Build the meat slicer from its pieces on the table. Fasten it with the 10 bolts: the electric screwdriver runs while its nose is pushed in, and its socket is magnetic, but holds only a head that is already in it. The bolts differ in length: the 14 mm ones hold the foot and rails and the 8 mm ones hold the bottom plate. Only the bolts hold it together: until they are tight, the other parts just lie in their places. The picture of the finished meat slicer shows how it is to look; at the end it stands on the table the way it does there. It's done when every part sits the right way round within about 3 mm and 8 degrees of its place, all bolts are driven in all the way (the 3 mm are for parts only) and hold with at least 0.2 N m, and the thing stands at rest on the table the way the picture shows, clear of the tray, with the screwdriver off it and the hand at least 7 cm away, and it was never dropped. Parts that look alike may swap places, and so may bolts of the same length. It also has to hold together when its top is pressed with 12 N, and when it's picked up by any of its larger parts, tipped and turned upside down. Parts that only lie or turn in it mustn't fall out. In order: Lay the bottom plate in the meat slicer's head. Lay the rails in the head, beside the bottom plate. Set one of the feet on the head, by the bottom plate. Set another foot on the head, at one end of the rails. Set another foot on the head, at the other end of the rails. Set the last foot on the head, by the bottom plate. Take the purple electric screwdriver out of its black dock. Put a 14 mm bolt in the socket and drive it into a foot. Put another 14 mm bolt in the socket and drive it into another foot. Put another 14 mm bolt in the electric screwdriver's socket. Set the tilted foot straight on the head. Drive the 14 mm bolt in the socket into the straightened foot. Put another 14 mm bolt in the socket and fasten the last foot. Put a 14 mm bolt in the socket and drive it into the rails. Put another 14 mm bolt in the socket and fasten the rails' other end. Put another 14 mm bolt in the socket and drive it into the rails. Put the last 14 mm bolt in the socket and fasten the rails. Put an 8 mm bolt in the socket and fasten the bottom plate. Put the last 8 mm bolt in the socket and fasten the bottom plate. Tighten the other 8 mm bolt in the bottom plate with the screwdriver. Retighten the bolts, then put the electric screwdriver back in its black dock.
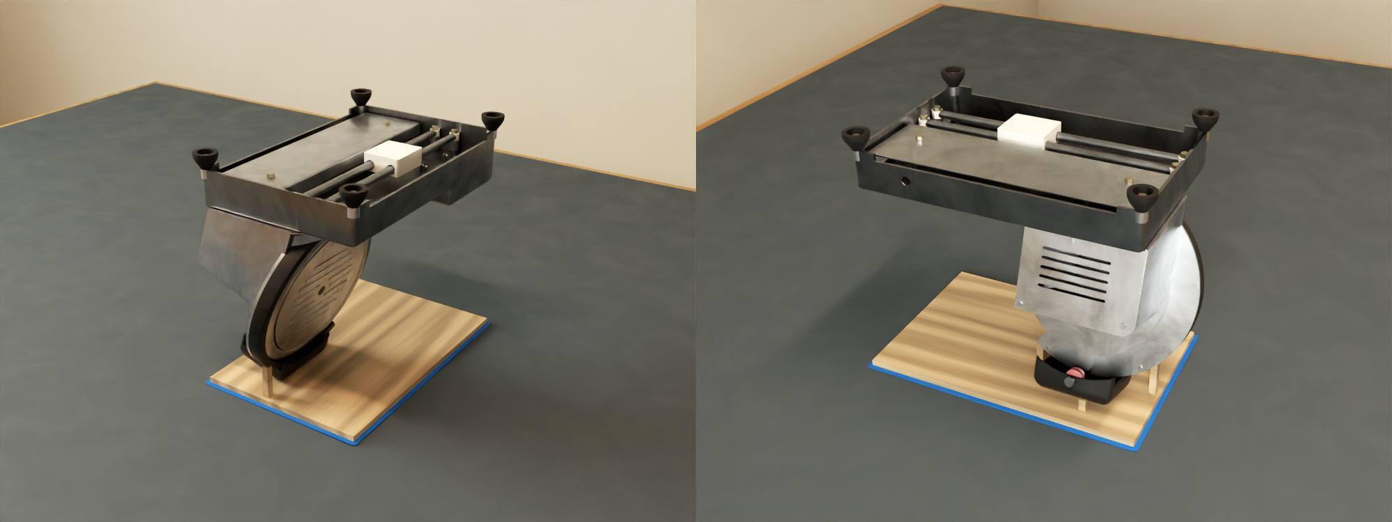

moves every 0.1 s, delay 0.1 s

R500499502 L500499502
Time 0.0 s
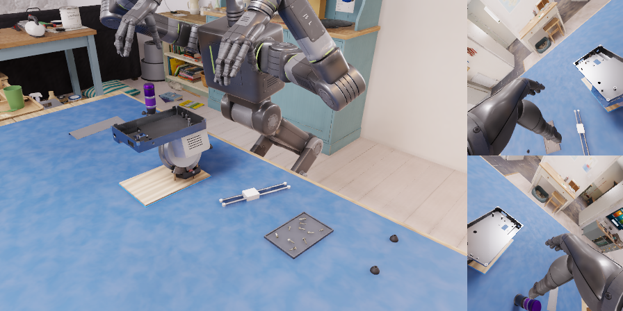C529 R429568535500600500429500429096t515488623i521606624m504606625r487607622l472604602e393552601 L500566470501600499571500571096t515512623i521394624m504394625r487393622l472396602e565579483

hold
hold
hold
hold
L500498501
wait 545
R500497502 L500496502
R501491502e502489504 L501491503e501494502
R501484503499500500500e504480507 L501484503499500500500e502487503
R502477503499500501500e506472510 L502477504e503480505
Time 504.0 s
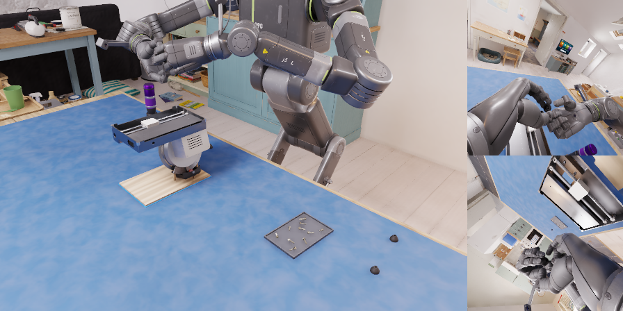C529 R454563491560459431522591466018t517523607i517570608m506544573r490539563l478539558e420568611 L454563490440544567577506564012t515469624i524442625m506443625r490457557l478459552e575571468

Rr500500502
Rl500500501
Rr500501501
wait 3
Li500502499
hold
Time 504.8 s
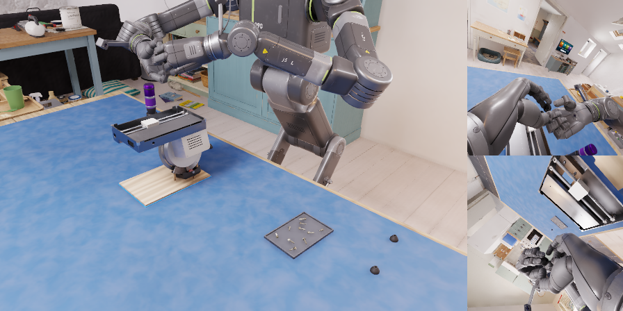C529 R454563491560459431522591466018t517523607i517570608m506544574r490540566l479539560e420568611 L454563490440544567577506564012t515469624i524442625m506443625r490457557l478459552e575571468

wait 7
Lt500491498
hold
hold
hold
hold
hold
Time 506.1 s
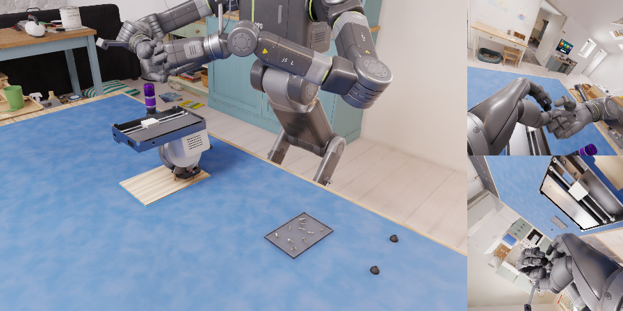C529 R454563491560459431522591466018t517523607i517570608m506544574r490540566l479539560e420568611 L454563490440544567577506564011t515469625i524441625m506443625r490457557l478459552e575571468

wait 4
Lm500506497
hold
hold
Lt500491497
hold
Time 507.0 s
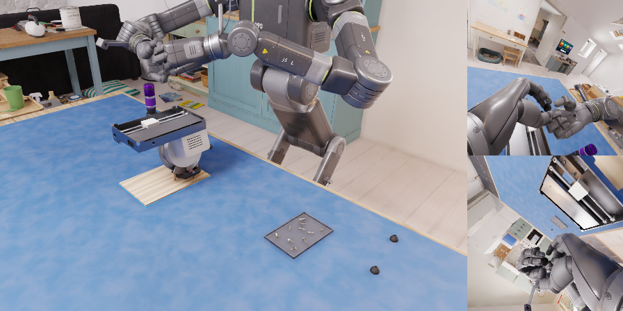C529 R454563491560459431522591466018t517523607i517570608m506544574r490540566l479539560e420568611 L454563490440544567577506564011t515469625i524441625m507443625r490457557l478459552e575571468

hold
hold
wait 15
R499499502 L502498500
R497501505 L503497498
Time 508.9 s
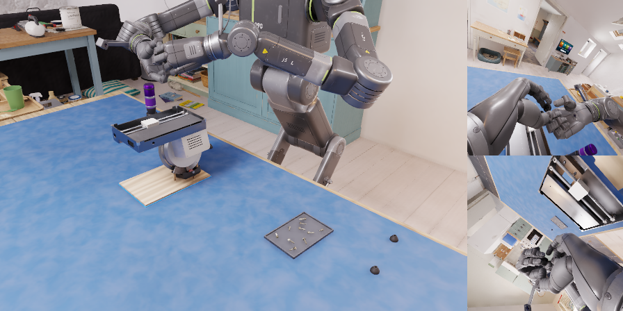C529 R454563491560459431522591466018t517523607i517570608m506544574r490540566l479539560e420568611 L454563490440544567577506564011t515469624i524441625m507442625r490457557l478459552e575571468

R494503509 L505497497499501500500
R491506513 L506497496497502500500
R488507517499499503500 L507499497495503499500
R485507521498497507500 L507501499493504498500
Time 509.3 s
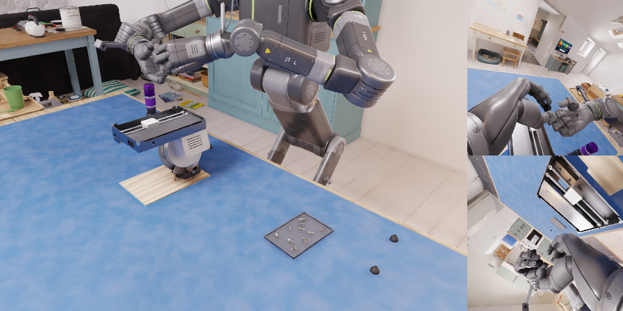C529 R451565494560459431522591466018t517523607i517570608m506544574r490540566l479539560e420569613 L455562489442545567578507562011t515469624i524441625m507442625r490457557l478459552e576571468

R484505524496494514500 L507503501492505498500
R484503525494492521500 L506504503492506498500
R484501526493489527500 L506506503492507498500
R485499528492487531500 L506507504491507497500
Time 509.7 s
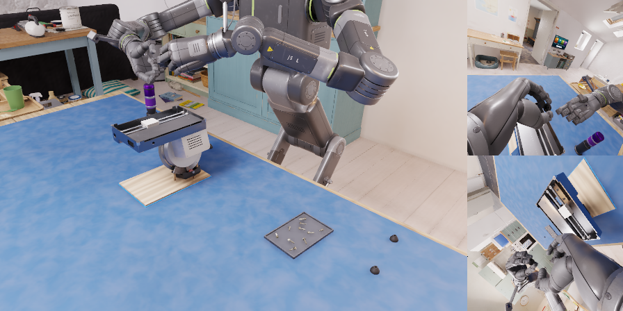C529 R445568504574470439505592461018t517523607i517570608m506544574r490540566l479539560e420569620 L458564489448554566582511556011t515468624i524441625m507443625r490457557l478459552e578569467

R485497529492486533500 L507507504490507497500
R486498530492485534500 L507508504489508497500
R485497531492485534500 L508509504488509497500t501491498
R485498532492484533500 L509510504486510497500
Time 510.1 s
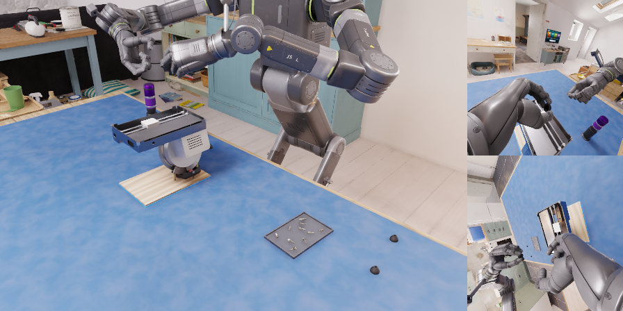C529 R439569516590503457473582449018t517523607i517570608m506544574r490540566l479539560e418563625 L461568490457565563588514545011t515468624i524441625m507443625r490457557l478459552e578567467

R483498533492484533500 L510512505484511496500e499491497
R483499535492483533500 L511513507483512495500
R482499536492483533500 L511513507482513495500
R482499537493482533500e501484525 L512514507482513495500
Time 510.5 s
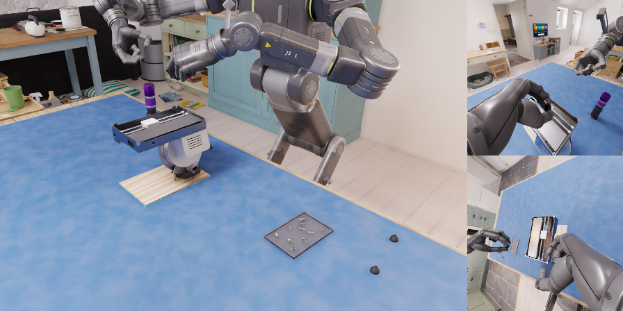C529 R432570530588541475454558432018t517523607i517570608m506544574r490540566l479539560e417557633 L465574492471580552595517527011t516468624i524441625m507443625r490457557l478459552e577564466

R482499537494482533500 L512514507482514496500t499491498
R484500537495482532500 L512515508482513495500
R486501536496482532500 L512514507482513495500t499491497
R487501536497481533500 L511514507483512496500
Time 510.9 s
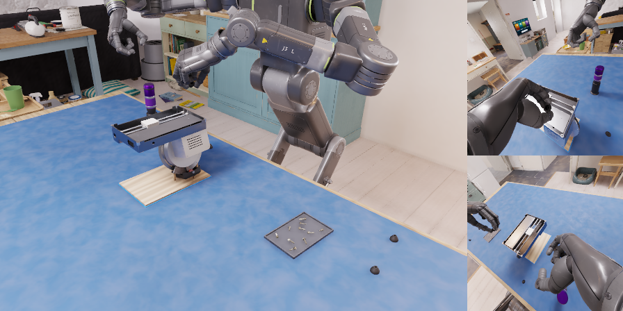C529 R424571545566575489453529417018t517523607i517570608m506544574r490540566l479539560e418551643 L470581494485593535599514505011t515469625i524441625m507443625r490457557l478459552e576562465

R488502536497481533500 L511513506484512496500
R490502535498481532500 L511513506485511496500
R491502532498482530500 L510512506486510496500t500491498
R493501528499484527500 L510512507487510496500
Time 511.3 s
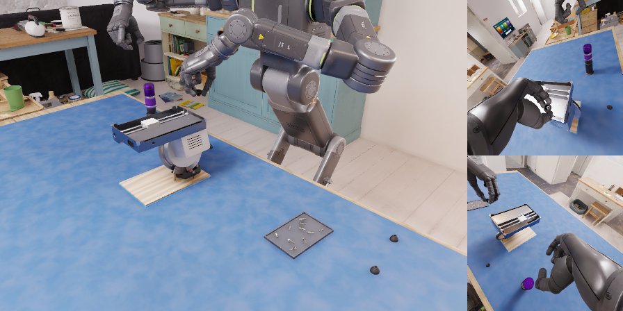C529 R418573559528596498468508406018t517523607i517570608m506544574r490540566l479539560e422547656 L475587495494599515599508486011t515468624i524441625m507443625r490457557l478459552e574561465

R495501522499487521500 L508513505488509497500
R497501515500491515500 L507515504491507498500
R498500508500495508500 L505516502494504499500
L504516501497502499500
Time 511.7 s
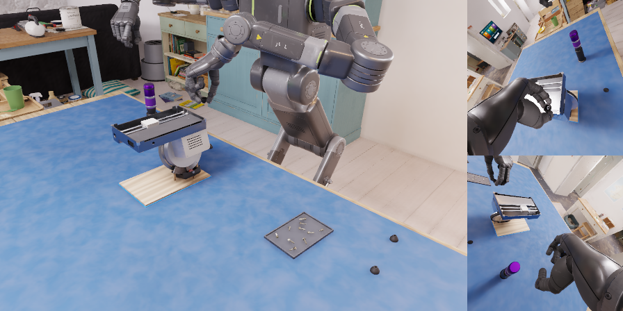C529 R414574567501600499482500402018t517523607i517570608m506544574r490540566l479539560e427544666 L478593497499600501597501475011t515468624i524441625m507443625r490457557l478459552e573561465

L502514500
R501499500500500500500 L501510500
L501505500
hold
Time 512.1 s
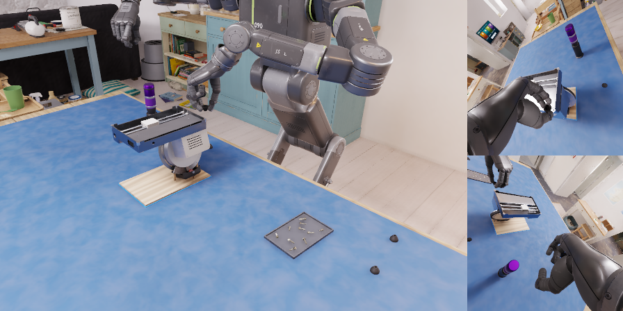C529 R414574568500600499483499401018t517523607i517570608m506544574r490540566l479539560e427543667 L478598497500600499597500474011t515468624i524441625m507443625r490457557l478459552e573563465

L501500500499500500500
hold
hold
L501499499
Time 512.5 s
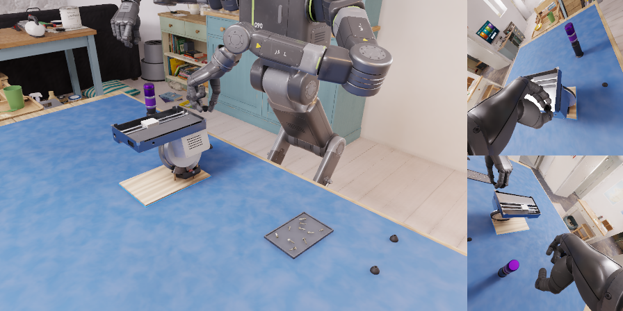C529 R414574568500600499483499401018t517523607i517570608m506544574r490540566l479539560e427543667 L478598497500600498597500474011t515468624i524441625m507443625r490457557l478459552e573563465

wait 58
Lm499506498
hold
hold
Li499503499
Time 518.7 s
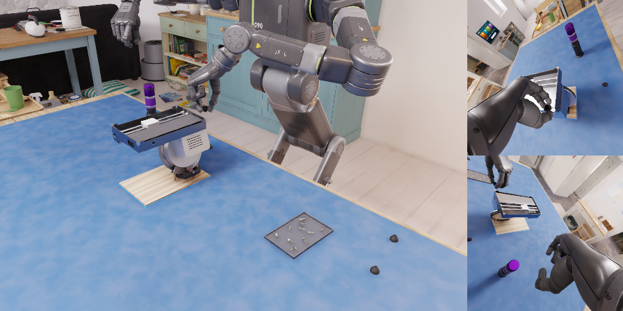C529 R414574568500600499483499401018t517523607i517570608m506544574r490540566l479539560e427543667 L478598497500600498597500474011t515468624i524441625m506443625r490457557l478459552e573563465

hold
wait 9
Lt499491497
hold
hold
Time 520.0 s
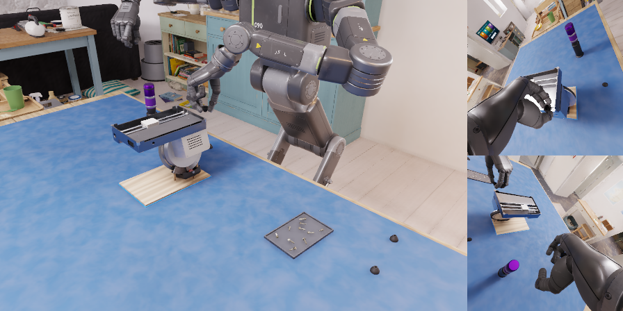C529 R414574568500600499483499401018t517523607i517570608m506544574r490540566l479539560e427543667 L478598497500600498597500474011t515468624i524441625m506443626r490457557l478459552e573563465

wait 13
Lt500492498
hold
hold
hold
L501501500
L500503499500500499500
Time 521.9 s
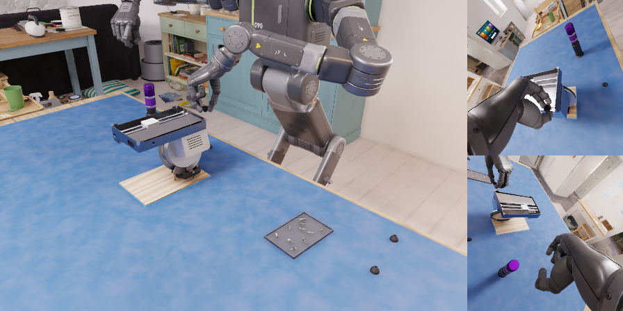C529 R414574568500600499483499401018t517523607i517570608m506544574r490540566l479539560e427543667 L478598497500600498597500474011t515468624i524441625m506443626r490457557l478459552e573563465

L500507499
L500508499500500498500
L500509500
L500508500
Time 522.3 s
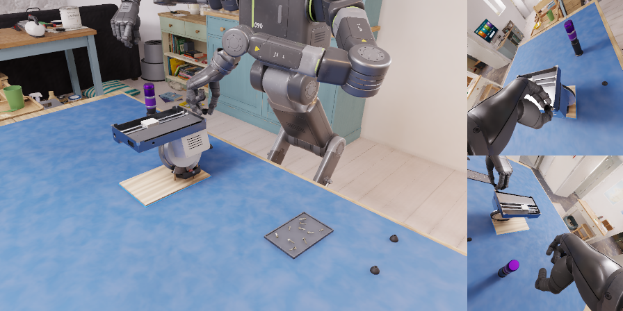C529 R414574568500600499483499401018t517523607i517570608m506544574r490540566l479539560e427543667 L478601496502600498597498474011t515468624i524441625m506443626r490457557l478459552e573564466

L501506500
L501504499
L501503499
hold
